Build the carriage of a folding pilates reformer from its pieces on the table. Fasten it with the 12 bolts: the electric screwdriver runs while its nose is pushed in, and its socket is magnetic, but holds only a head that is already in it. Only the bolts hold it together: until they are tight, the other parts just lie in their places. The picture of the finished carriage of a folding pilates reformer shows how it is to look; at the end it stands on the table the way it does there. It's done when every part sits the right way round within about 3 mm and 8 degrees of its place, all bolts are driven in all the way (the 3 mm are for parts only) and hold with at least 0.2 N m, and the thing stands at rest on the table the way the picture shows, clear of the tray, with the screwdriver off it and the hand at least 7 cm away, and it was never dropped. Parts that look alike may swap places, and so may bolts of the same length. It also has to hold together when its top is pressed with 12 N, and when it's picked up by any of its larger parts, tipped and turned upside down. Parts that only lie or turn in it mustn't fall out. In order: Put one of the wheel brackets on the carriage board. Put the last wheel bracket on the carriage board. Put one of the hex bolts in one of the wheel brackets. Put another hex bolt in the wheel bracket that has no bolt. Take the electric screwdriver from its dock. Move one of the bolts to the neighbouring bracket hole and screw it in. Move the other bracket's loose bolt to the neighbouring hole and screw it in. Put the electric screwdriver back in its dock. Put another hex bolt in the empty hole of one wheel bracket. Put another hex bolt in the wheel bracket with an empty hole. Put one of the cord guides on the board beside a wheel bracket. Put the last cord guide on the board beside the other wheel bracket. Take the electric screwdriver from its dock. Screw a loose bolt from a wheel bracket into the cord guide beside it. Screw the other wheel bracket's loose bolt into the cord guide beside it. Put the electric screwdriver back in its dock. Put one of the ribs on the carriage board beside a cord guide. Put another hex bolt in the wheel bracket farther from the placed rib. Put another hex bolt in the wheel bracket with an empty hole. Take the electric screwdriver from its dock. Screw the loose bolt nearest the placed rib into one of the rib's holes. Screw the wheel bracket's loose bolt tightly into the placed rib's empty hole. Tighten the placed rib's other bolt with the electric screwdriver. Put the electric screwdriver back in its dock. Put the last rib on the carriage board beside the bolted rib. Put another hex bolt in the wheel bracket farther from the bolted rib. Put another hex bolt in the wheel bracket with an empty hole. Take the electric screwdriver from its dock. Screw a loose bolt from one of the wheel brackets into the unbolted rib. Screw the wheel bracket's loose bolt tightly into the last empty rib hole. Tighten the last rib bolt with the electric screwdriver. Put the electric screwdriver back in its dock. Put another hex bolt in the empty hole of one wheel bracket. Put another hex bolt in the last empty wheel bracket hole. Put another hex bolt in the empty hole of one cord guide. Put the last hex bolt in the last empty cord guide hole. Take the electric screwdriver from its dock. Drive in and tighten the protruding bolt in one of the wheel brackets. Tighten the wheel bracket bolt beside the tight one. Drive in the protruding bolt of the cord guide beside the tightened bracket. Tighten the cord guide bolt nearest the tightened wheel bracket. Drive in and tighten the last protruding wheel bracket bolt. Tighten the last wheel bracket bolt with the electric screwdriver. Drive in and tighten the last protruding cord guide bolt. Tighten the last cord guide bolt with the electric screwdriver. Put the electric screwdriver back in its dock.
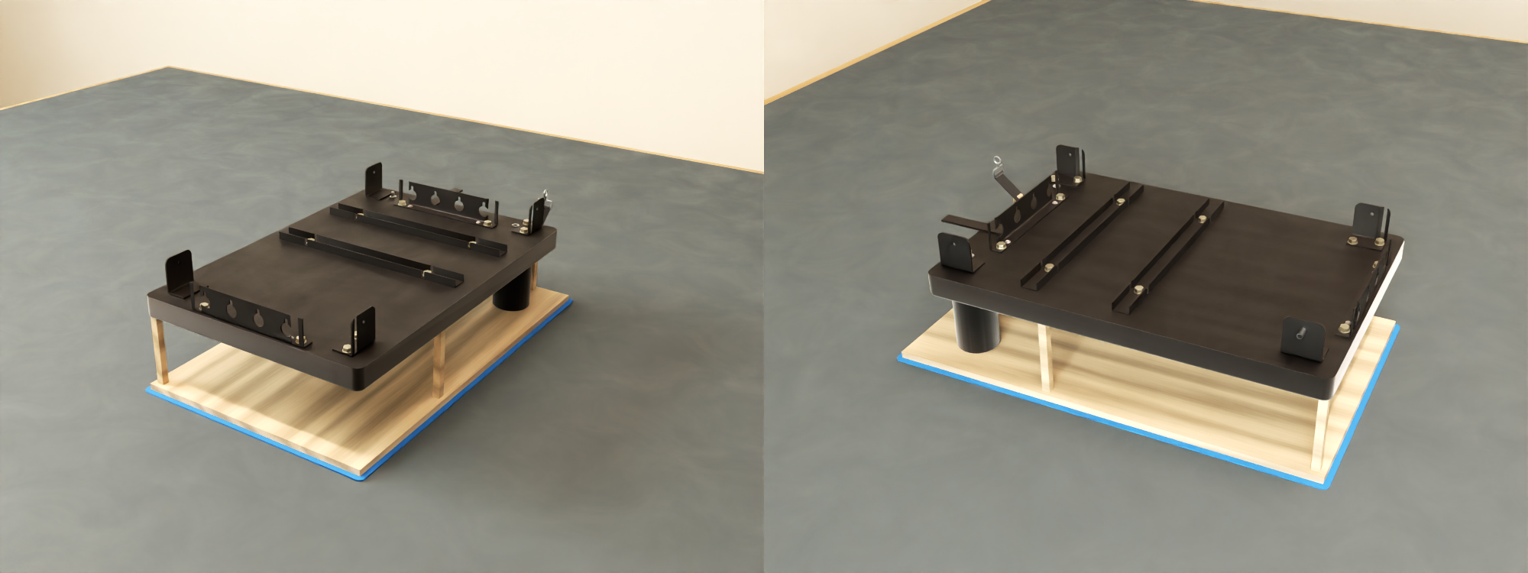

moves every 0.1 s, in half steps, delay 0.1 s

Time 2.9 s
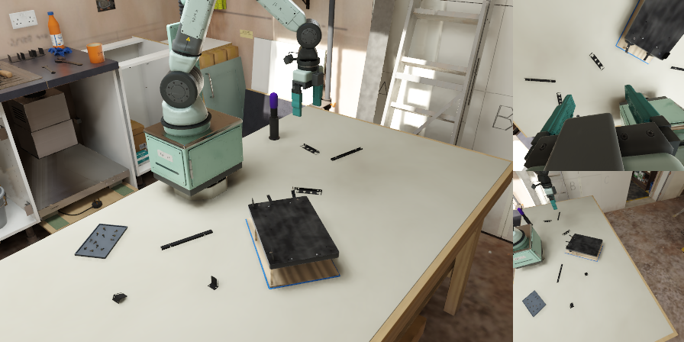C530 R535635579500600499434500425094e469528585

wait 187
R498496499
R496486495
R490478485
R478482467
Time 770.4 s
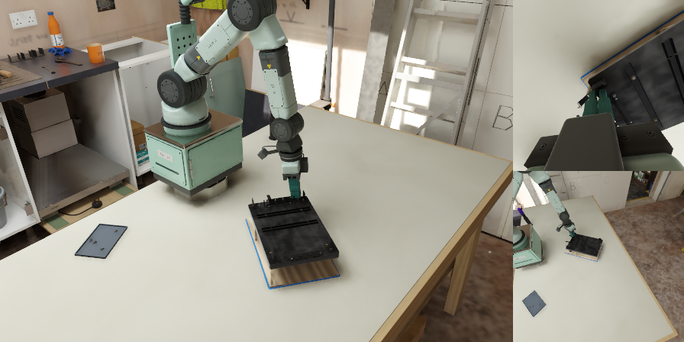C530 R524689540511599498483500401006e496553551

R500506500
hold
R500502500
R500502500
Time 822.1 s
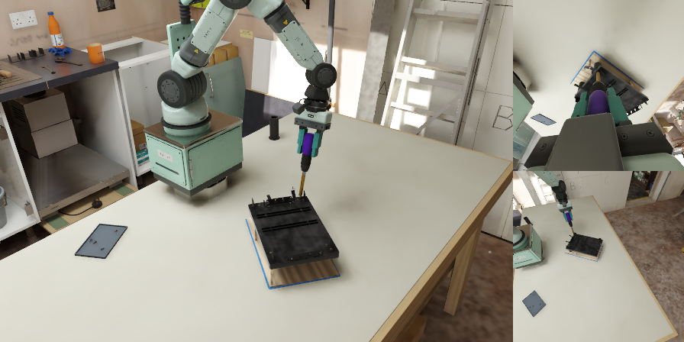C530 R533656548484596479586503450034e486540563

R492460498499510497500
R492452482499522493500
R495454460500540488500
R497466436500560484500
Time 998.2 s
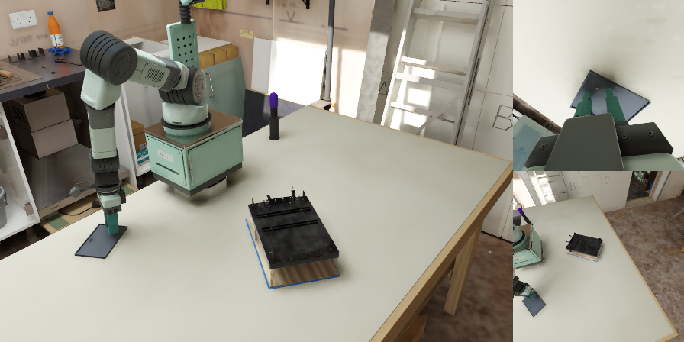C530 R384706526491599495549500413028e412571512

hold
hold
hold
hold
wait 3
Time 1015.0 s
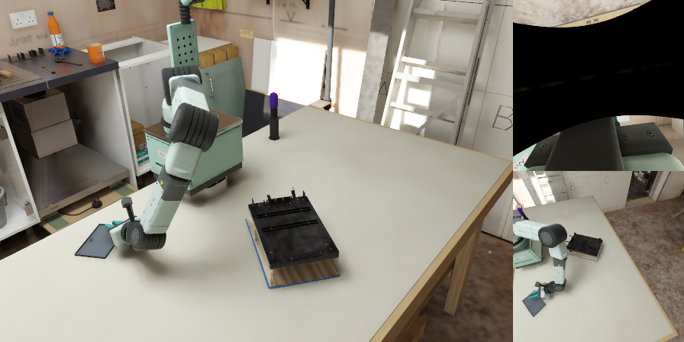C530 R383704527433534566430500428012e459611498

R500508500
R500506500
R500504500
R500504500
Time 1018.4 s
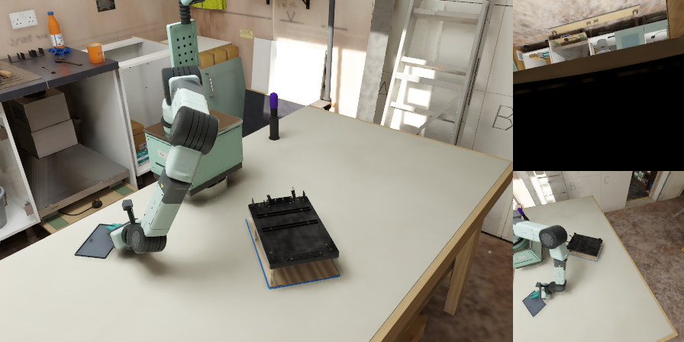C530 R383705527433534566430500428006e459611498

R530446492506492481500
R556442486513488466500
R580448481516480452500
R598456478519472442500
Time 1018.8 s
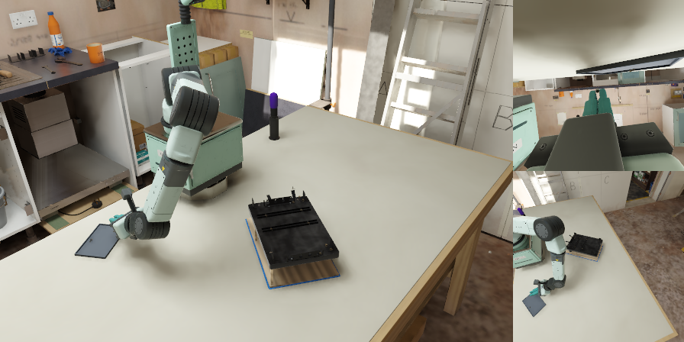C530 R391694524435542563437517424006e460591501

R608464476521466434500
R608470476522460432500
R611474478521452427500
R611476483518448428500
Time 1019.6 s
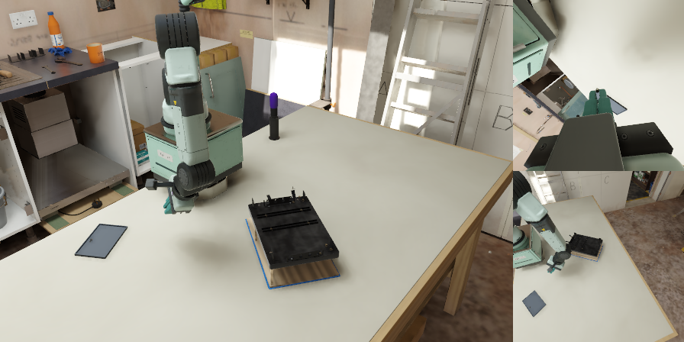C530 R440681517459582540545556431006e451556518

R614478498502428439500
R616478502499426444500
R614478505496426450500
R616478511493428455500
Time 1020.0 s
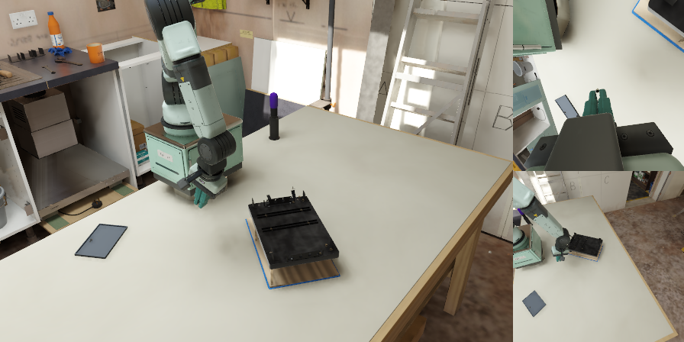C530 R464676518478595523591529469006e448548526

R614484514491436463500
R608492516490442469500
R596506518491452476500
R572520516492466482500
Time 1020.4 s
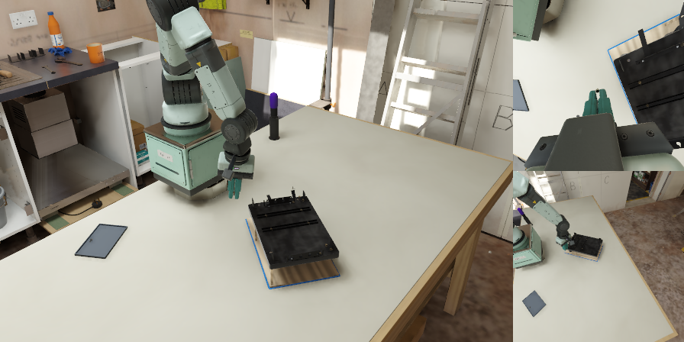C530 R484674521491599512599508506006e452545529

R545532510495478488500
R521534503497486494500
R507522499
R501508498498498499500
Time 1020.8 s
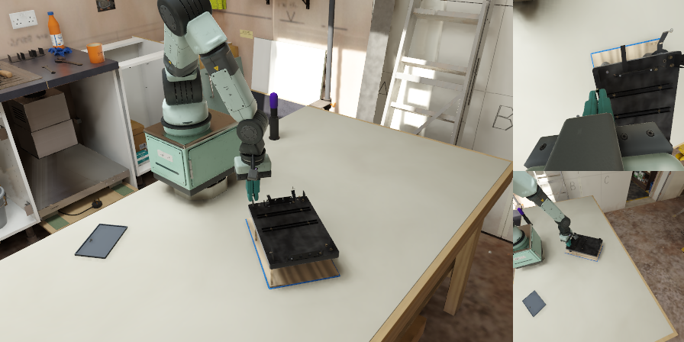C530 R492680523497600508598501522006e458549527

hold
hold
hold
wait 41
R510500503
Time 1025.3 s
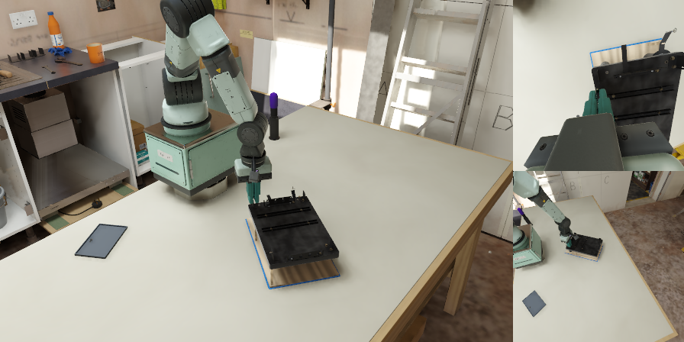C530 R492680523497600507598501522006e458549527

R522502506
R534504508
R542506510
R537514512
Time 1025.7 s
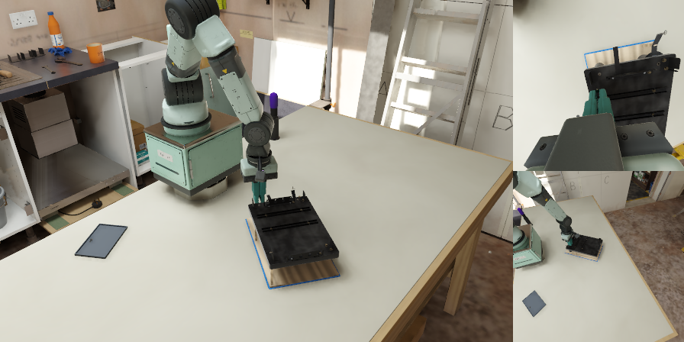C530 R498681524497600507598502522006e463550527

R526528510
R514532508
R506530506
R501520503
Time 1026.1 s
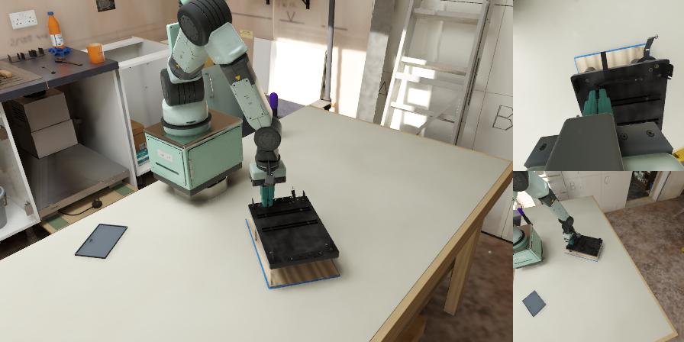C530 R502687526497600507598501522006e469555525

R499510502
R499504502
R500504500
R500504500
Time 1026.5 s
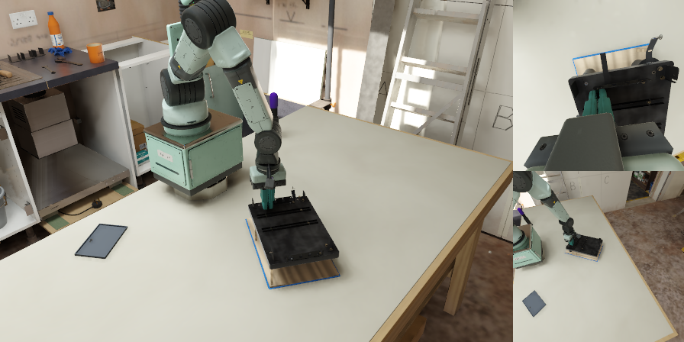C530 R502689526497600507598501522006e470555525

R500504500
hold
hold
hold
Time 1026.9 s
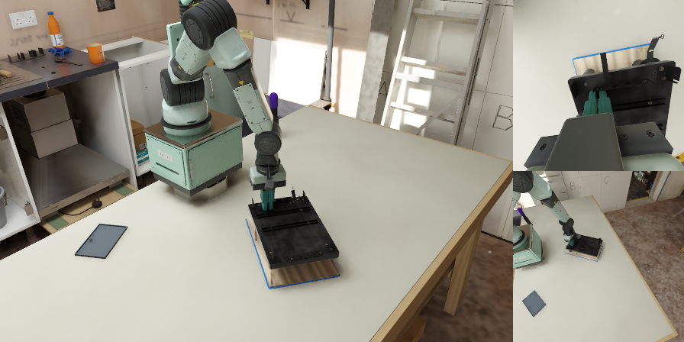C530 R502689526497600507598501522006e471556525

hold
hold
Re492502493
hold
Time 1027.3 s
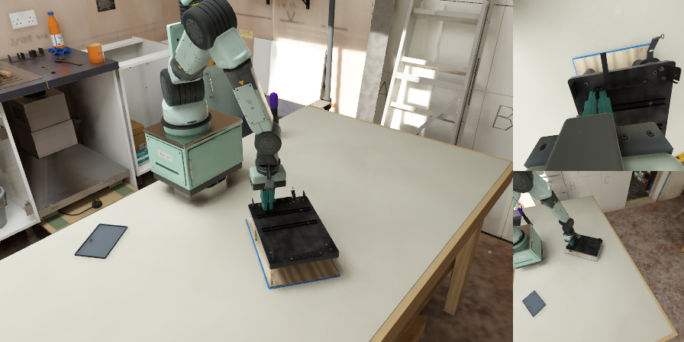C530 R502689526497600507598501522006e470556525

hold
hold
hold
hold
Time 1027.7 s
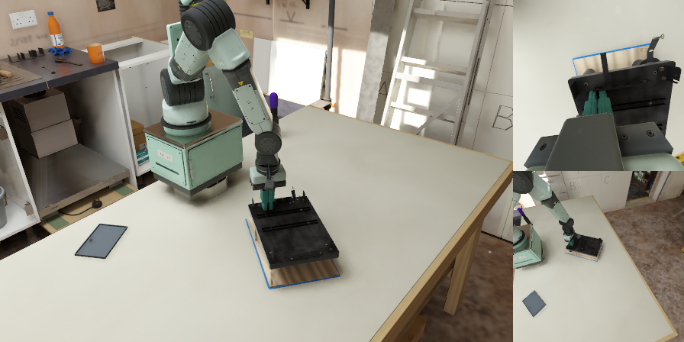C530 R502689526497600507598501522006e470556524

R500502500
R500506500
R500506500
R500504500
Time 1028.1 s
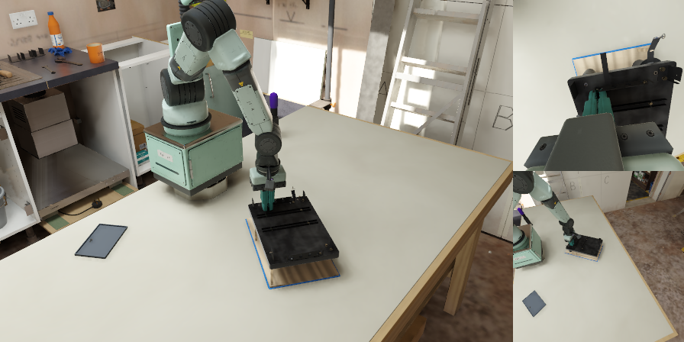C530 R502690526497600507598501522006e470557524

R500502500
hold
hold
hold
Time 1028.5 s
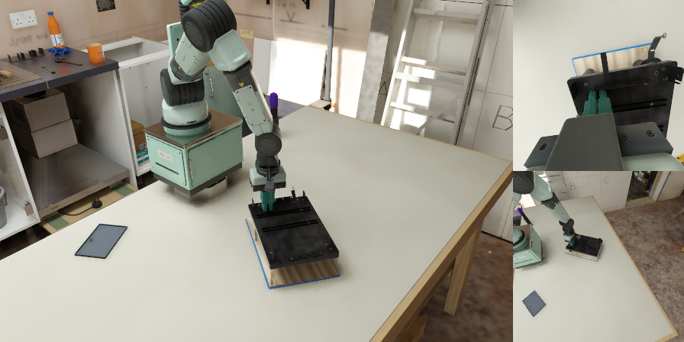C530 R502690526497600507598501522006e471557524

hold
hold
hold
hold
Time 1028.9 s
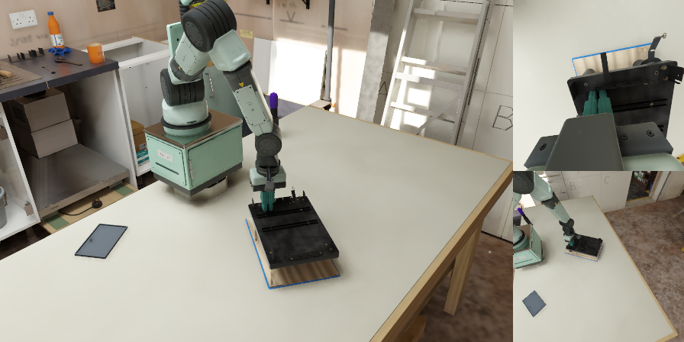C530 R502690526497600507598501522006e471557524

hold
R500502500500500500514
R500502500500500500506
hold
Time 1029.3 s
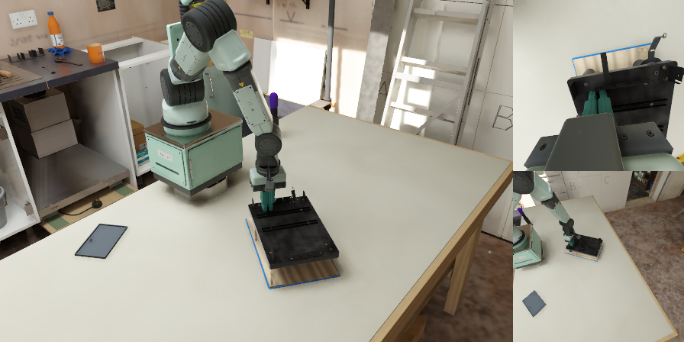C530 R502690526497600507598501522020e471557524

hold
R500500500
hold
hold
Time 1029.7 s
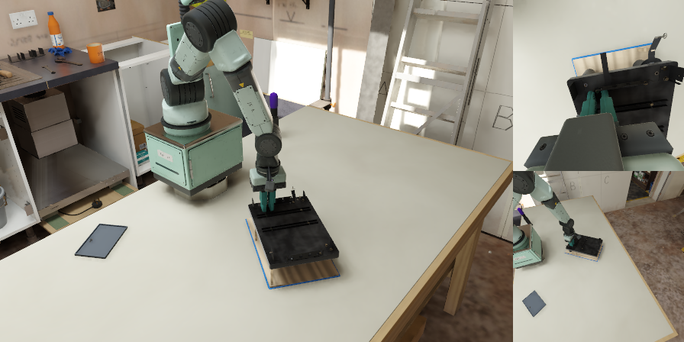C530 R502690526497600507598501522012e471557524

hold
R500498500
R500496500
R500490500
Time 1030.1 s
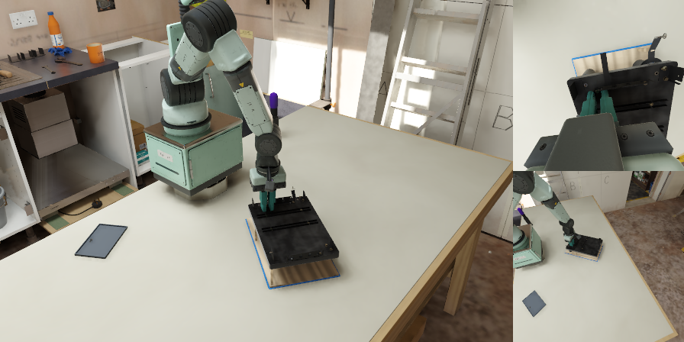C530 R502690526497600507598501522012e471557524

R501486498
R502480497
R502476497
R499476497500500500518
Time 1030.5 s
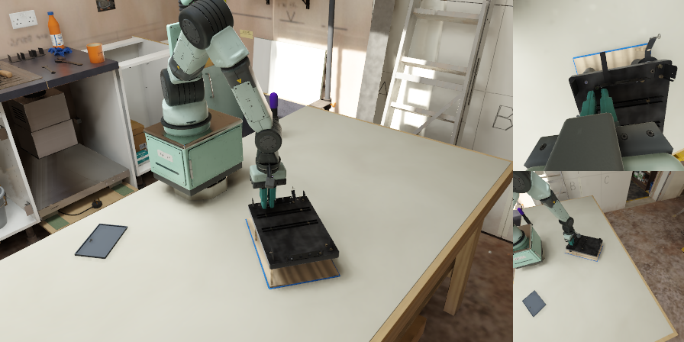C530 R502686526497600507598501522012e468554525

R501484498
R500490500
R500496500
hold
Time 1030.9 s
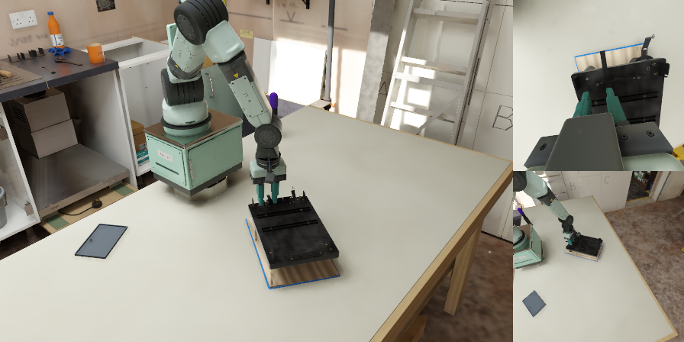C530 R502683526497600507598501522030e466553526

hold
hold
hold
hold
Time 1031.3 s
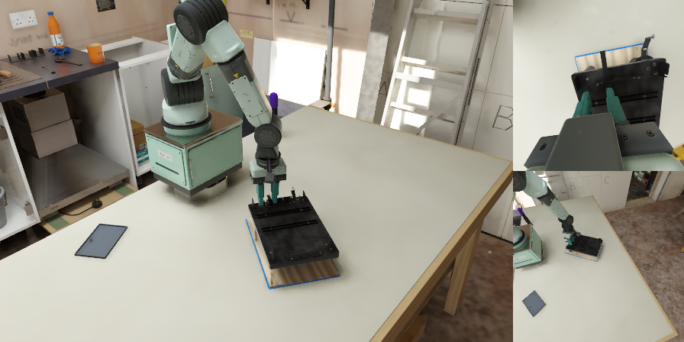C530 R502684526497600507598501522030e466553526

hold
hold
hold
Re493502496
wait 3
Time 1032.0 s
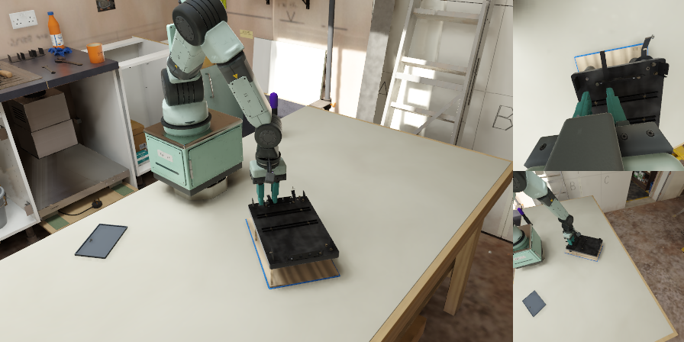C530 R502684526497600507598501522030e465553525

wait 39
R498496499500502500500
R492482498500506500500
R479468493500510500500
R452468484499516502500
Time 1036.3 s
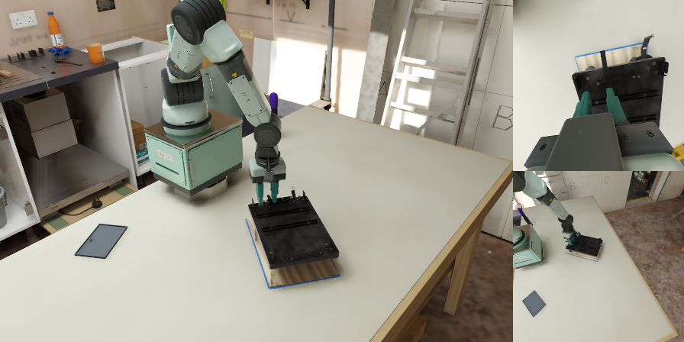C530 R501681525497600507598501519030e462550526

R424476475499524502500
R404490471497534501500
R393502466496542502503
R389510469498546503500
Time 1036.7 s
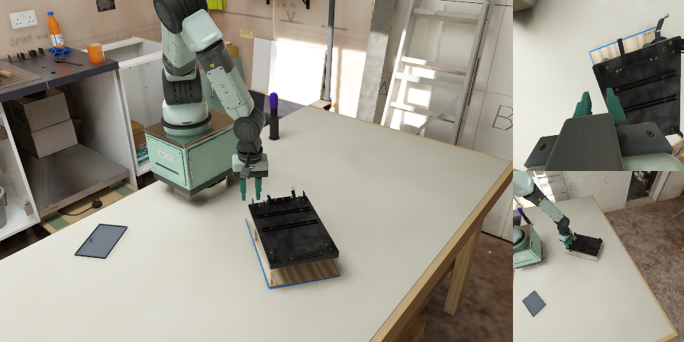C530 R484677520498600506600502499030e450545529

R389512473498550503500
R387516477496552502496
R386518479496556502500
R388520482496556502500
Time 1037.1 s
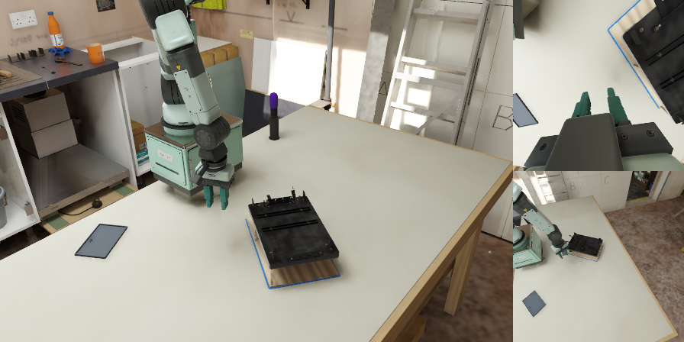C530 R461680514498600505593503463033e439545528

R388520487496558502500
R389518489498558503500
R386518490498560503500
R386518495496562502500
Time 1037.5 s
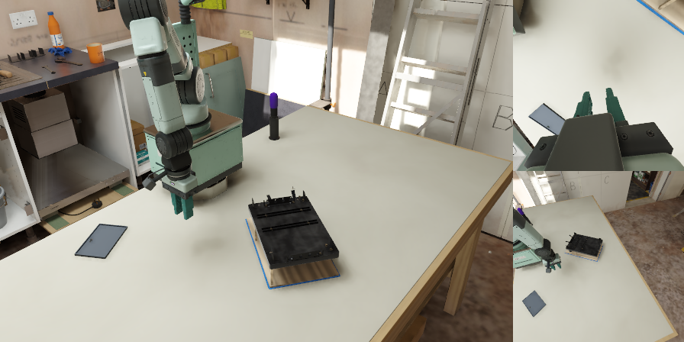C530 R437684511499600504569504428028e427547527

R388520498496560502500
R390518504497558501500
R389518506497556501500
R386520511497556501500
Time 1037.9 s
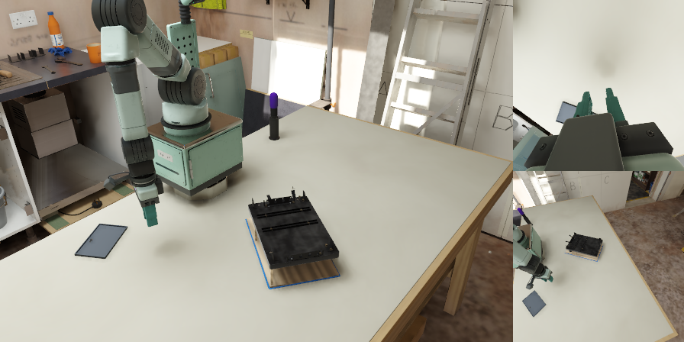C530 R413688511500600502532502405028e411551528

R391520514499552502500
R391522518499548502500
R392524519497544501500
R397530519497540501500
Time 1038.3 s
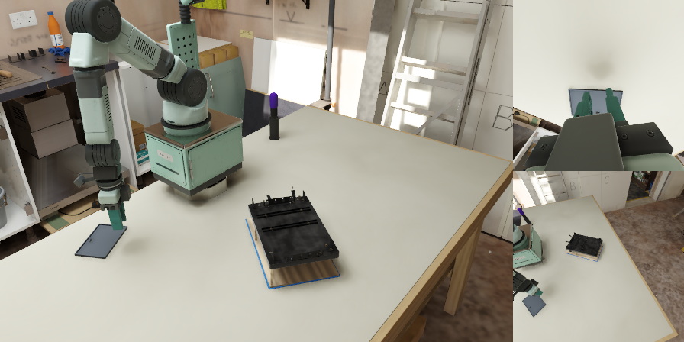C530 R390693513500600501496501400028e394556533

R409536517497534501500
R430542513500526500500
R453544510500518500500
R475538504499510502500
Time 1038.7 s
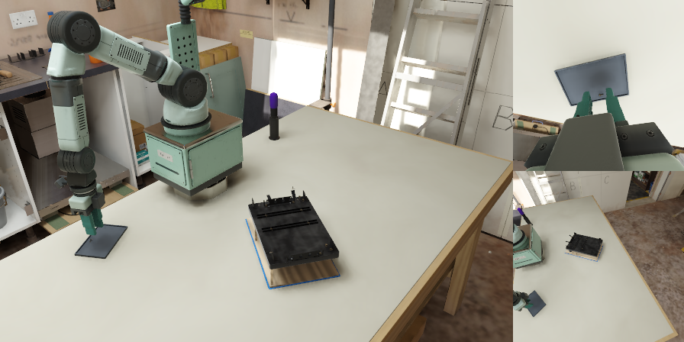C530 R373701516501600500474501404028e382564536

R490530501
R499516497
R500506500500500500500
hold
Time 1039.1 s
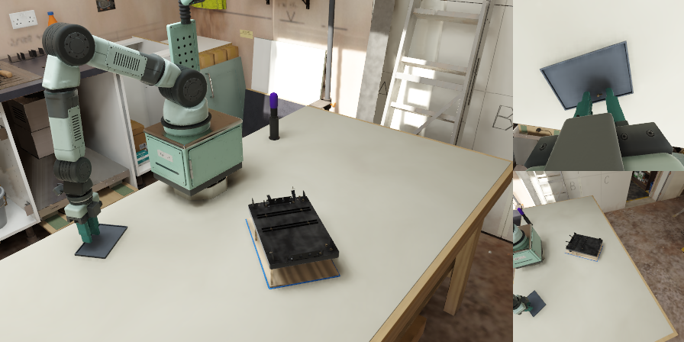C530 R371706517500600500470500404028e381568534

hold
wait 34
R500500500500500500488
R500504500
R498508499
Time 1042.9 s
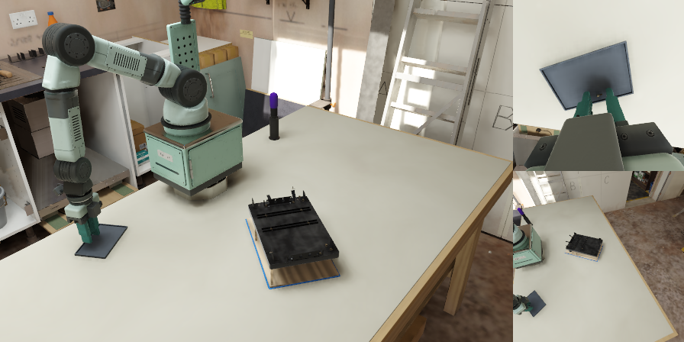C530 R371706517500600500470500404023e381568534

R498508499
R500508500
R500508500
R500508500
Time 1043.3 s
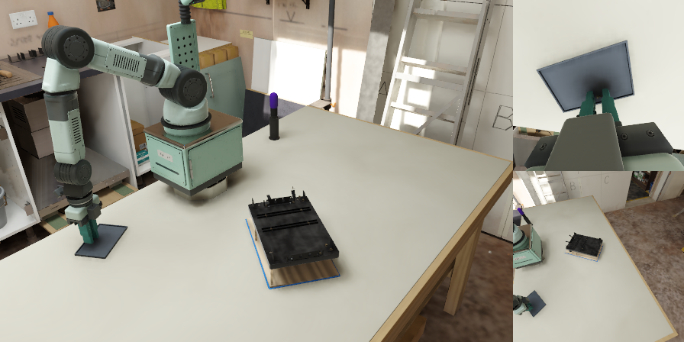C530 R371708517500600500470500404016e380570533

hold
R503504499
hold
R500502500
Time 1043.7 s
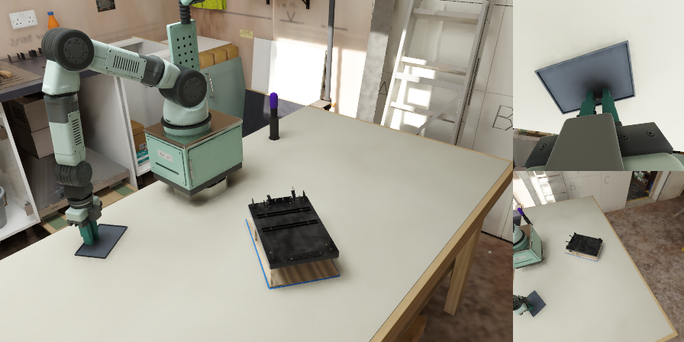C530 R371709517500600500470500404016e380570533

hold
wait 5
R500500500500500500484
hold
hold
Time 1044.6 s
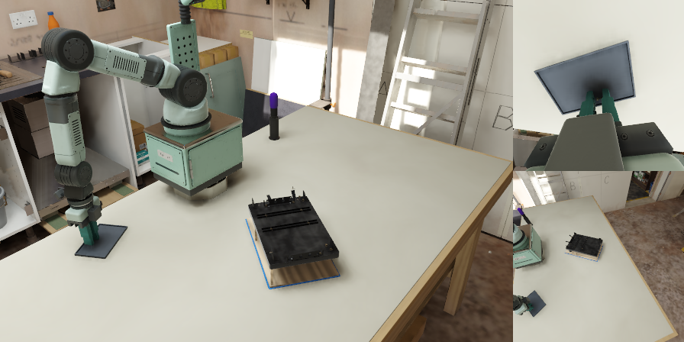C530 R371709517500600500470500404011e380571533

hold
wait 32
R500494500500496500500
R500484500500486500500
R502478501500468500500
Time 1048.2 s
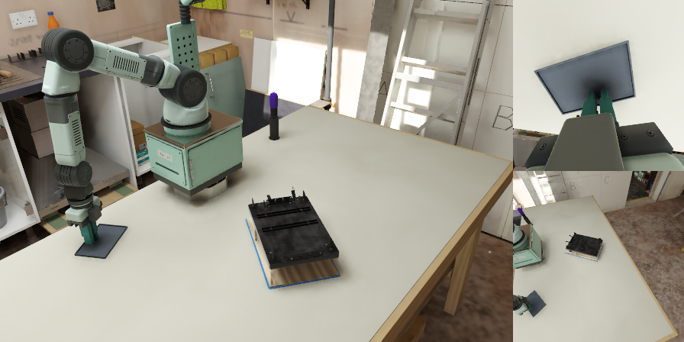C530 R371708517500600500473500404010e380569534

R505482503500442500500
R506488506500424500500
R508496507500420500500
R509498508500418500500
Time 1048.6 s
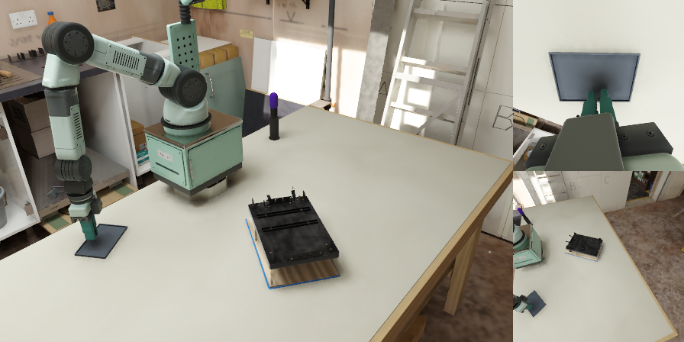C530 R372705517500600500516500401010e379567537

R510498506500418500500
R509500505500418500500
R507504504501420498500
R505512503499432497500
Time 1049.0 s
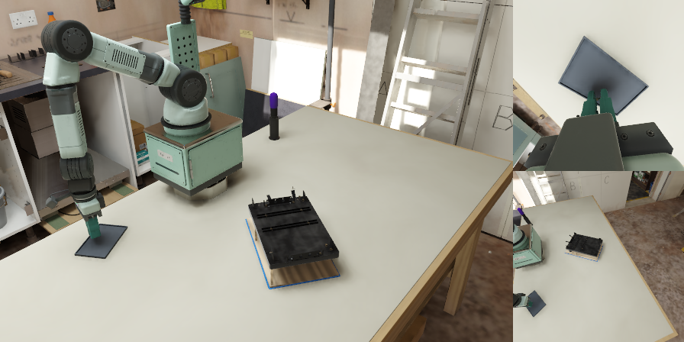C530 R374705519500600500569500427010e377567539

R501520503498462499500
R501520503500488500500
hold
R500502500500500500500
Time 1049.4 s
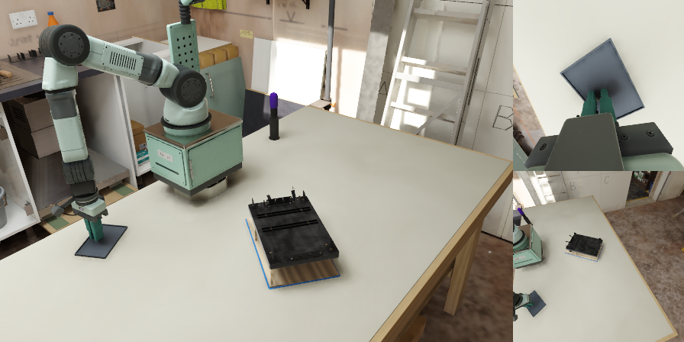C530 R374708519501600500584500446010e376570538

hold
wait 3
R500502500
R498504499
R498504499
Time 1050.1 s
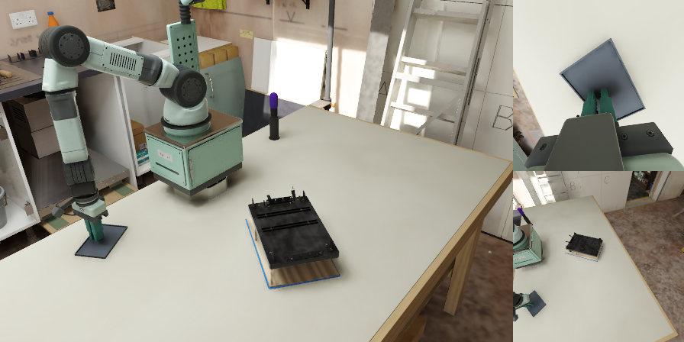C530 R374708519501600500584499446010e376570538

hold
R500502500500500500514
R500502500500500500506
hold
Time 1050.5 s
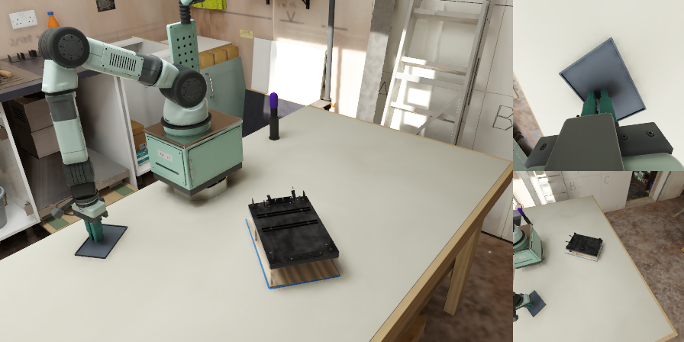C530 R374709519501600500584499446024e376571537

hold
hold
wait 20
R500490500500510500500
R500476500500524500500
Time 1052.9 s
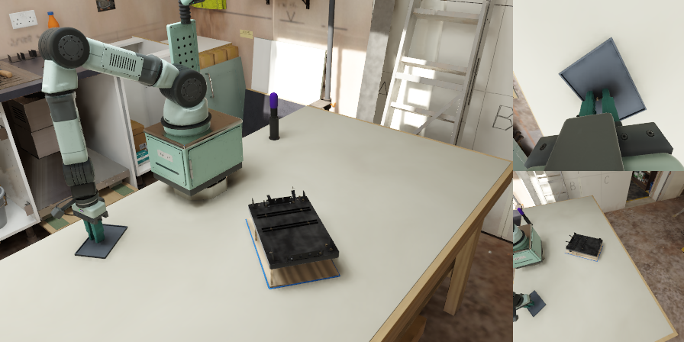C530 R374708519501600500583499444016e376570538

R500472500499548497500
R501476498499572495500
R503480499499586490500
R504484498497588485512
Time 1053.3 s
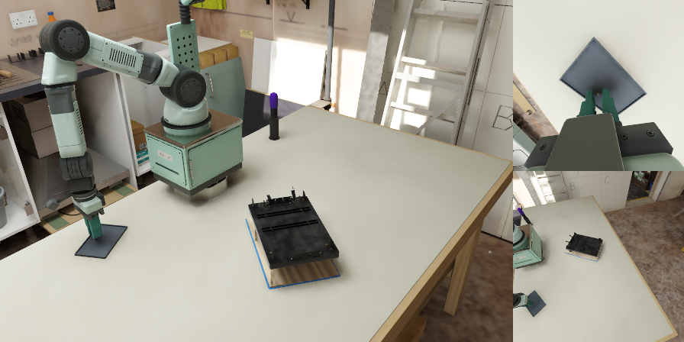C530 R374703519504600498549496413016e375566543

R504486498496588479500
R504486498498588476500
R504486498500586475500
R502486497502586471500
